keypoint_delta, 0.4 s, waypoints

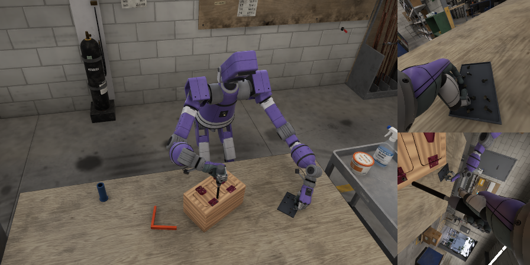R 159 1057 888, 52 34 -78, 81 9 58, 0, tips 65 96 78, 21 30 74, 6 27 62, -11 24 60. L 587 1387 1032, -27 96 3, 15 1 99, 7, tips 18 -31 106, 18 -62 107, 7 -44 74, -10 -40 66. Base. Camera 1386, 2 64 77, 100 -3 0

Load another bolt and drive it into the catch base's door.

R500499500500501500500501500t500499502i500500496m499502499r500502496 L499502500500500495501500507t500495499i501505498m500500497r500500497 B500500500
